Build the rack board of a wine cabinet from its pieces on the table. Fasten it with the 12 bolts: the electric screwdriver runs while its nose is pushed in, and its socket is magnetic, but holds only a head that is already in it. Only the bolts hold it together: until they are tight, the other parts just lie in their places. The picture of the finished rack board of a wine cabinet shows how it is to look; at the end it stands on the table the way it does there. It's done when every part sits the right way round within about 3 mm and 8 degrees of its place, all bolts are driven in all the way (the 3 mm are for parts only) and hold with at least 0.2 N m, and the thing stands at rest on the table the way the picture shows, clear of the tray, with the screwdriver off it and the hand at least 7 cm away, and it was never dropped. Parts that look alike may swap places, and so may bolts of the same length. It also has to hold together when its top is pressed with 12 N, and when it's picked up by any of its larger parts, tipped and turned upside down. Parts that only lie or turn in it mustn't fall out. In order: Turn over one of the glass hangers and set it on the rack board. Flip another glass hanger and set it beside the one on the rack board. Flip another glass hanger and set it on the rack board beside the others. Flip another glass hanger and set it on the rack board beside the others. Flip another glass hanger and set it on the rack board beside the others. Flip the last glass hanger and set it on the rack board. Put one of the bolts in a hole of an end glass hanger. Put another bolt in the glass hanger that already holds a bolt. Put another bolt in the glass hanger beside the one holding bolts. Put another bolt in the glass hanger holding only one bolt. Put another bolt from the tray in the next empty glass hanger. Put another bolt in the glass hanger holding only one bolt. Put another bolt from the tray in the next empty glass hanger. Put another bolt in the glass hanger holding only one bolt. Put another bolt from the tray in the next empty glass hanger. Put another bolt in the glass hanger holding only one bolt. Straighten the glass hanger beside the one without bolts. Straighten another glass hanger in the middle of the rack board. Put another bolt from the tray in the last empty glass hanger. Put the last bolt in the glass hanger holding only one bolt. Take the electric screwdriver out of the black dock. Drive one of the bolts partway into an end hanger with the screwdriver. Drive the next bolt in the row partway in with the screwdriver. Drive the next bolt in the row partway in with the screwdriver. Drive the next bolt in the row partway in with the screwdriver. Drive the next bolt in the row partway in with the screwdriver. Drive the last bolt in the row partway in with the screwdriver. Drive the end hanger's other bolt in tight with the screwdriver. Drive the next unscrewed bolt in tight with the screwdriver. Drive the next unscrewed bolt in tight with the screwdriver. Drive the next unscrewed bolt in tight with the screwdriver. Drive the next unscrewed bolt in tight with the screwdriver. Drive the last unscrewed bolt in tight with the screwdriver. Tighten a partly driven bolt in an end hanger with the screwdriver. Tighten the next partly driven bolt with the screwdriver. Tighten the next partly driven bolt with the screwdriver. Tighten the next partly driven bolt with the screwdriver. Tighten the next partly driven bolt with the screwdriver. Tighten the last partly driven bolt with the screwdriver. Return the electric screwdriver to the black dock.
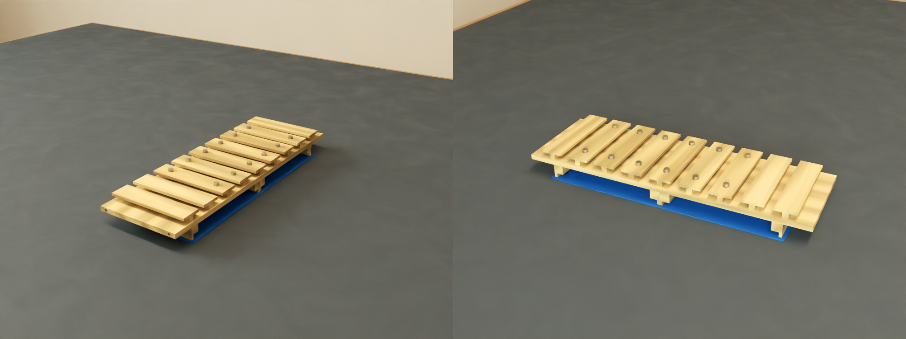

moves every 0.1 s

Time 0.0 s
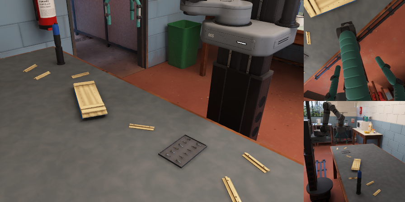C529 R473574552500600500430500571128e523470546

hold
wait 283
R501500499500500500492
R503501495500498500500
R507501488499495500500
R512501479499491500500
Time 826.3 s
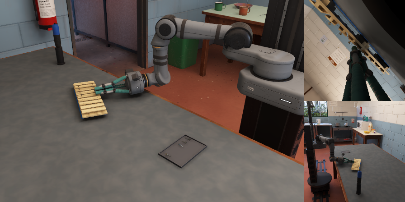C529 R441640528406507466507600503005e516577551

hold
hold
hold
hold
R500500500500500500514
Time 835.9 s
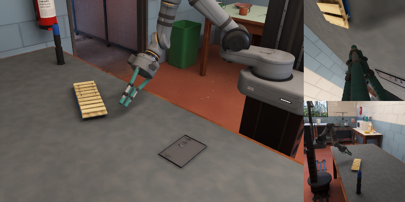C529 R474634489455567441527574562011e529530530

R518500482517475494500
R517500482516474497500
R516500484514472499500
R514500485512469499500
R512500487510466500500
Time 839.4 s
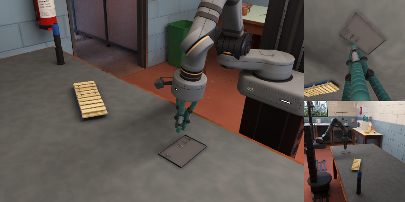C529 R523633449492599511560513421011e553519476

hold
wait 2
R500497500
R500490500e500492503
R500482500e500483502
R500476500e499475500
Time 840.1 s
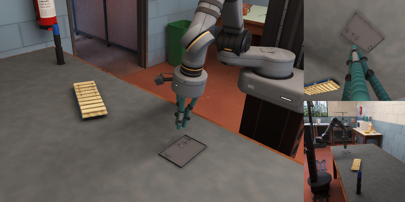C529 R523629449492599511560513421011e554516477

R500472500e499471500
R499469499e499469500
R500470500e498469499
R500473500e497471500
R500478500e496476500
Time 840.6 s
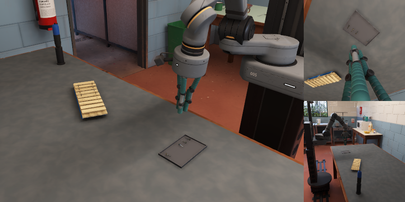C529 R523613449493599510560513421011e555501477

R500485500e495482500
R500493500
hold
hold
hold
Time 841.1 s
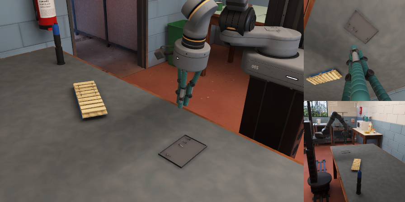C529 R523609449492599511560513421011e554496476

hold
hold
hold
B500498500
B500493500
B500484500
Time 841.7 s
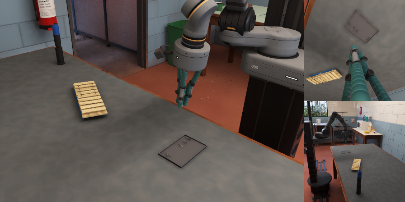C529 R523609449492599511560514421011e553496477

B500474500
B500465500
B500457500
B500450500
B500443500
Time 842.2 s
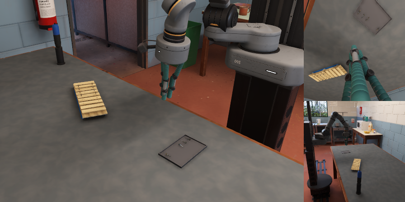C529 R509609463492599511560514421011e539496491

B501439500
B501435500
B500432499
B500430499
B500429500
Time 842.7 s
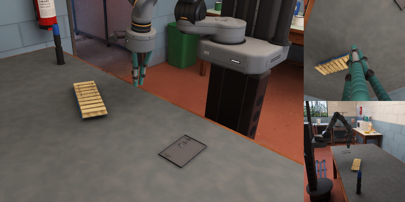C529 R484609488492599511560513421011e514496516

R500500500 B500430500
B500433500
B501437500
B501442500
B500447500
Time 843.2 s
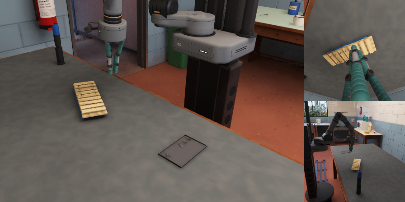C529 R458609513492599511560513421011e489496541

B500453500
B500460500
B500468500
B500478500
B500487500
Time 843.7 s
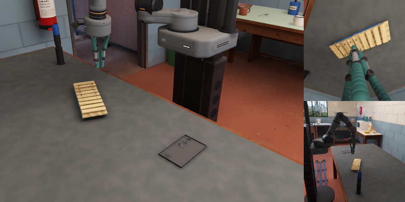C529 R444609528493599511560513421011e475496556

hold
hold
hold
hold
hold
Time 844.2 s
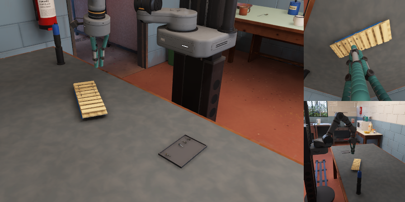C529 R444609528492599511560513421011e475496556

hold
hold
hold
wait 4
R502500498
R505501495
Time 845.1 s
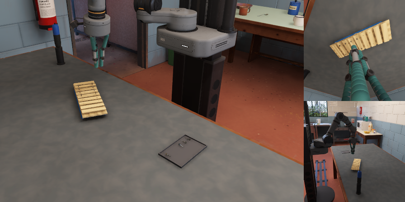C529 R444609528492599511560513421011e475496556

R511503488
R519505481
R527507475
R532509470
R534510468
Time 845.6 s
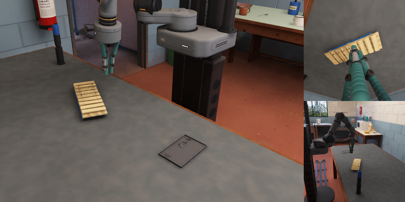C529 R457613516492599511560514421011e479497547

R534509466
R535509466
R535510465
R534510465
R533510466
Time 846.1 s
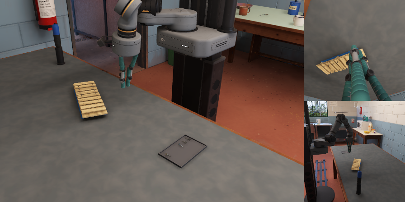C529 R475618497492599511559514421011e487502531

R533510467
R532511467
R532511466
R533511467e519516475
R533510467
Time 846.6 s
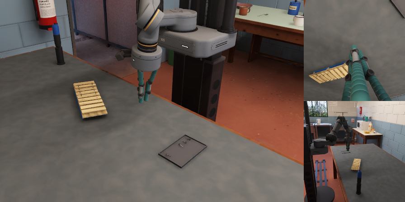C529 R493624479492599512559514421011e497509515

R534509464
R535510462
R535511464
R533510466
R532510466
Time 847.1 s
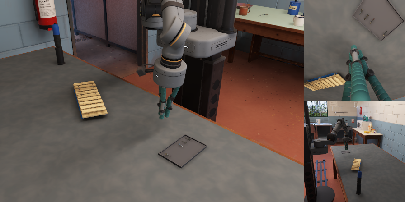C529 R511629460492599512559514421011e510519499

R530510467
R527510471
R521507477
R515505484
R509502491
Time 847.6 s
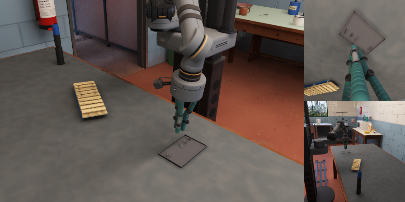C529 R523633447492599512559514421011e519528488

R504501496
hold
R500500500
hold
hold
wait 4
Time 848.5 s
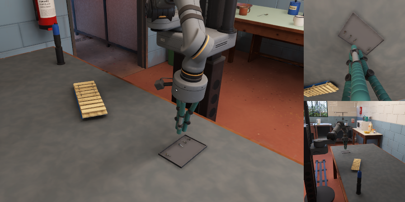C529 R524633447492599511560513421011e520528488

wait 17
R500501500
R501507500500498500500
R501514500500495500500
R501520501500493500500
R501522501499493500500
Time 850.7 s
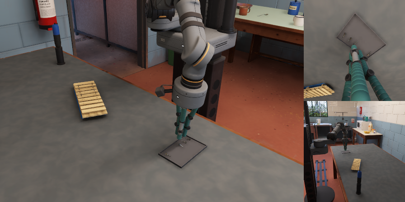C529 R524640447491599510565514425011e521531487

R501521501499494500500
R500517500500495500500
R499510500500497500500
hold
hold
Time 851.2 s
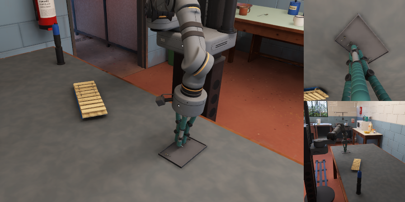C529 R524646447491599509570513430011e522535485

hold
hold
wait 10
Re499503502
R500503500
R500507500
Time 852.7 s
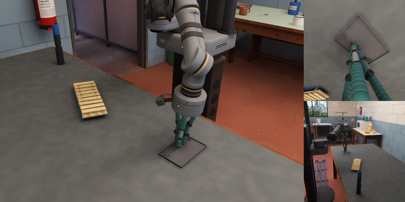C529 R524646447491599509570513429011e521536486

R501509499e500509500
hold
hold
hold
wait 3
R500500500500500500489
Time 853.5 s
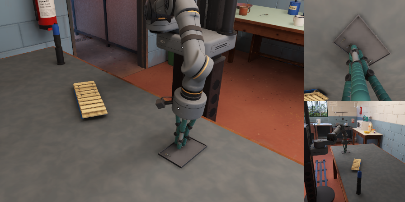C529 R524648447491599509570513429011e521539486

hold
hold
hold
hold
hold
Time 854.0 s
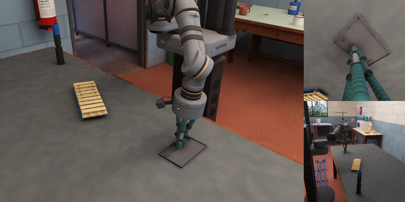C529 R524648447491599509570513429005e521539486

hold
hold
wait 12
R500499500
R500497500
R499493501
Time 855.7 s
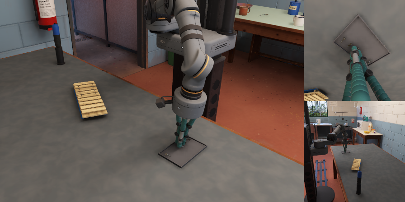C529 R524647447491599509570513429005e521538486

R496489503501499501500
R492487506503497502500
R485488510505495505500
R477489515506492508500
R469492522508489510500
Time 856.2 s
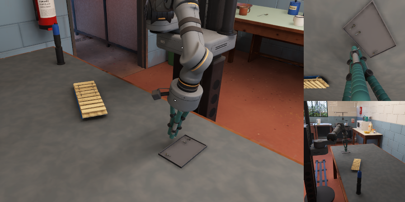C529 R516641453481597515575524438005e520534487

R462493527510487512500
R459495529510487514500
R459496530510486516500
R460496531509486517500
R461495530508486516500e504501509
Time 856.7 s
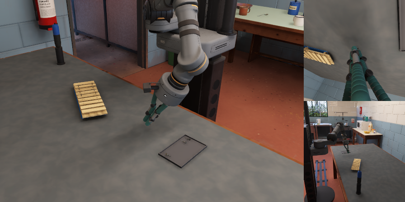C529 R495638468453585522577552463005e521531490

R459495529507485516500
R458496529506486517500
R460496529505486518500
R460497529505486518500
R459495529504486518500e501513513
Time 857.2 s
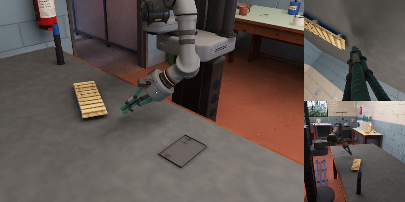C529 R473636483425565513564576489005e522533495

R459494530503486517500
R458496531501486517500
R459497530500486517500
R459497529500486518500
R459497529499486518500e493540513
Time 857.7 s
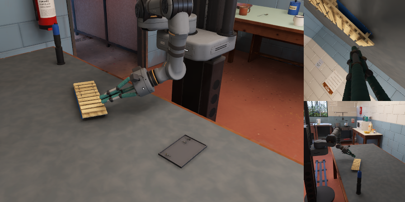C529 R450634499408538492538593503005e520545502

R459496530498486517500
R461497529497486516500
R464501526497487515500
R470507522497489513500e467556511
R477511516497492509500
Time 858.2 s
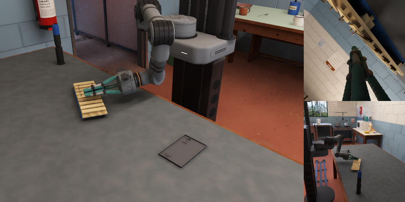C529 R432635512406513470512599504005e508571507

R486512511497495506500
R493512506
R498511502500499501500
R500507500
hold
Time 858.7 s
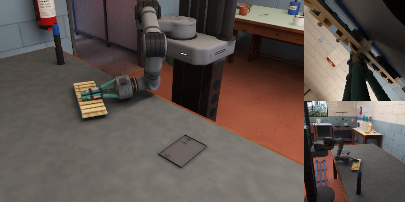C529 R429640514406508466507600503005e502583510

hold
R500500500
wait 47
R499499500
R499498501501500500500
hold
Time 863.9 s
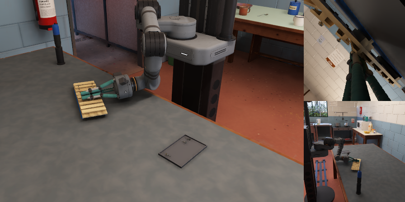C529 R429639514406509466508600504005e501582510

hold
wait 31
R500501500
R500503500
R500503500
hold
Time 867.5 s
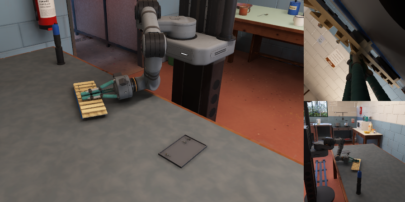C529 R429640514406508466508600504005e501583510

hold
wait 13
R500500500500500500514
R500500500500500500503
hold
hold
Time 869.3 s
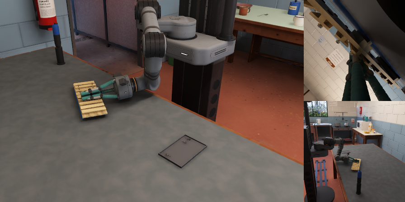C529 R429640514406509466508600504008e501583510

hold
hold
hold
hold
hold
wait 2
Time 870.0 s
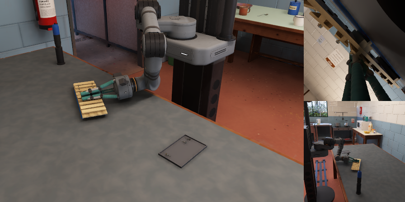C529 R429640514406509466508600504008e501583510

hold
hold
hold
hold
hold
hold
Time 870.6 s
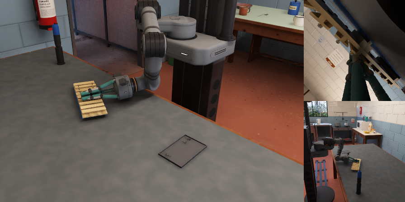C529 R429640514406509466508600504008e501583510

hold
hold
hold
hold
hold
hold
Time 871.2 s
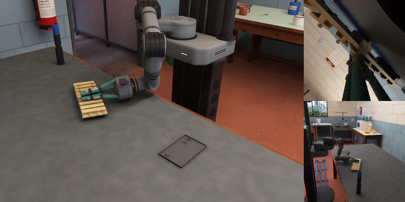C529 R429640514406509466508600504008e501583510

R500499500500500500504
hold
hold
hold
hold
